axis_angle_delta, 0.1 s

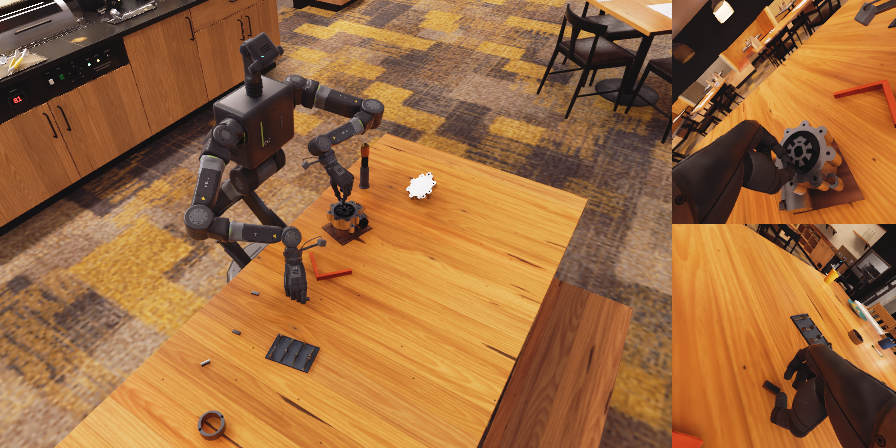R 496 -410 20, 0 0 -100, 66 -75 0, 10, tips 17 29 106, 18 65 108, 6 43 74, -10 40 66, -21 39 60. L 405 -14 143, 8 -1 -100, -99 12 -8, 0, tips 16 -37 124, 16 -55 125, 7 -45 64, -10 -42 57, -21 -41 52. Base. Camera 1228 -1264 1383, -42 61 -67, 83 55 -2

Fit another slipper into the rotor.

right gripper: 1.1; thumb: 0.0 0.0 0.0; index: 0.0 0.0 0.0; middle: 0.0 0.0 0.0; ring: 0.0 0.0 0.0; little: 0.0 -0.1 0.0
left position: 0.0 -0.1 -0.4; rotation: 0.81 0.58 0.02 0.3; thumb: 0.1 -0.6 -0.2; index: 0.1 0.6 -0.2; middle: 0.0 0.0 0.0; ring: 0.0 0.0 0.0; little: 0.0 0.0 0.0
base: 0.0 0.0 0.0
